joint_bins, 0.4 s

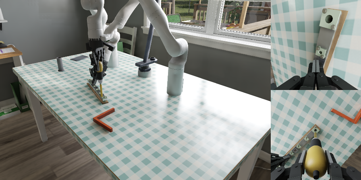R joints 35 48 -33 55 24 81 60, 457 130 981, 0 2 -100, 85 53 1, 36. L joints 84 44 29 113 28 15 -1, 396 -48 815, 50 0 -87, -87 0 -50, 0. Camera 981 1032 1339, -59 -68 -44, -76 65 -1

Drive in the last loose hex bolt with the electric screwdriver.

129 128 128 123 128 133 129 79 128 128 128 128 128 128 128 0
